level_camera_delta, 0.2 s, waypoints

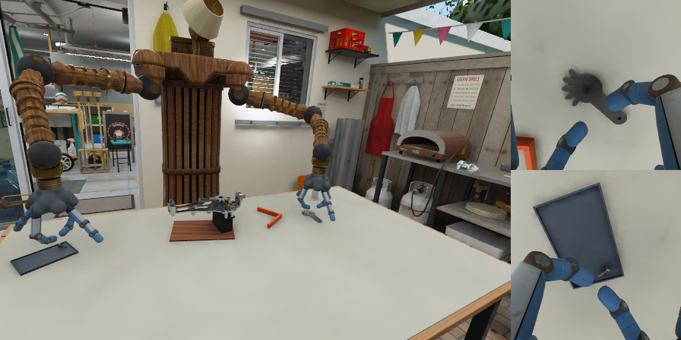R -616 490 739, 0 100 0, 12 0 99, 15, tips 0 -18 163, 146 0 157, 0 17 163, -146 0 157. L 318 495 1130, 0 100 0, 93 0 36, 40, tips 0 30 163, 145 0 159, 0 -30 162, -146 0 157. Base. Camera 540, 2 27 96, 100 -7 0

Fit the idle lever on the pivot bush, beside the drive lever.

R500500500500500500501t500499499m500501500r500500500 L501505499500500500501t500501500i502500499m500500500r500500500 B500500500
